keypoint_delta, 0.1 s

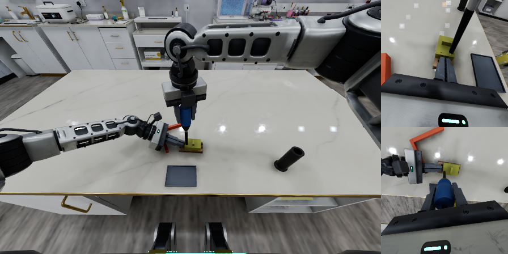R -16 287 301, 0 100 0, 95 0 31, 37. L -43 452 314, 87 48 -6, -7 1 -100, 2. Base. Head 0 48. Camera 1241, 0 74 67, 100 0 0

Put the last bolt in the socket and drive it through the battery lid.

R500501501510500503490500497 L500506499497503494498503503 B500500500 E500500
